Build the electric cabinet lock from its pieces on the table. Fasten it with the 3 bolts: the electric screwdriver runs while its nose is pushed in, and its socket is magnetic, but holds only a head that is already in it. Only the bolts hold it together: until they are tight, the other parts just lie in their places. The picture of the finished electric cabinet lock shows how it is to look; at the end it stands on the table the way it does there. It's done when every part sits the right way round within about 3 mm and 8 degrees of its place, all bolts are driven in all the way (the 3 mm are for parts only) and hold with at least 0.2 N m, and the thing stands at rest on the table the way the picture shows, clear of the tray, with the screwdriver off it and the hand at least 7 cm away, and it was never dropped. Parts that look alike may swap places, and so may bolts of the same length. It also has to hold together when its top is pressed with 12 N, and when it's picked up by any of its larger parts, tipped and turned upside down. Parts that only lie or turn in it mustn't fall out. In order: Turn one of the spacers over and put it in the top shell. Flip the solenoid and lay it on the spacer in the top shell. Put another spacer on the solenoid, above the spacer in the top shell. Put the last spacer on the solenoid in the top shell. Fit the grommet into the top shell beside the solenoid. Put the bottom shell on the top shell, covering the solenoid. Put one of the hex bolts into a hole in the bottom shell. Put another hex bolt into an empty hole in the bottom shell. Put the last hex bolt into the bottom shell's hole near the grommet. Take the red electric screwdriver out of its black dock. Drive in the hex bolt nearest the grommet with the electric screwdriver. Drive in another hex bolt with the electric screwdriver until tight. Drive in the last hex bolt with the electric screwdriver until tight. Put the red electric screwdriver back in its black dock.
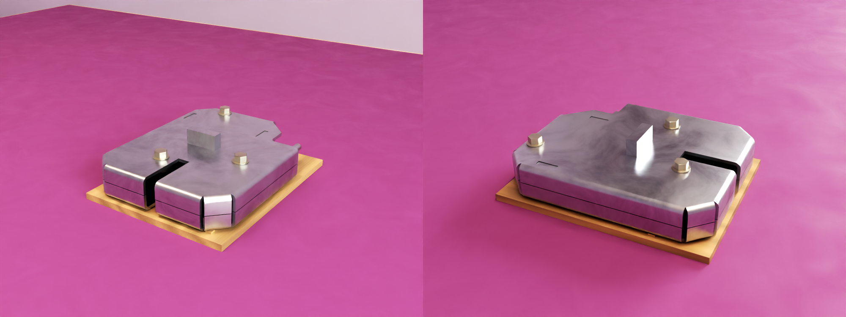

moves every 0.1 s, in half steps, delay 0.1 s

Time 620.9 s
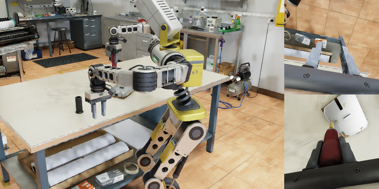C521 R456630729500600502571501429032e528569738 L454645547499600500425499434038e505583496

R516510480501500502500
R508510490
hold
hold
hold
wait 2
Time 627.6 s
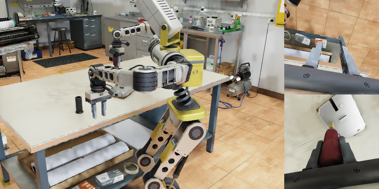C521 R459634727497600502570503429032e530566737 L454645547499600500425499434038e505583496

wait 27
R504506502
R504496502
R506484501
R503472501
R512466493501500497500
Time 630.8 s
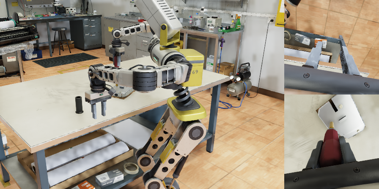C521 R459632727498600502571502429032e531566737 L454645547499600500425499434038e505583496

R520472483500500496500
R522488479500500496500
R518506484498500497500
R511510491
hold
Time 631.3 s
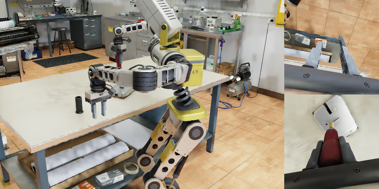C521 R464629723502600501571500429032e533564736 L454645547499600500425499434038e505583496

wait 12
R502498499
hold
hold
hold
hold
hold
hold
hold
hold
hold
hold
hold
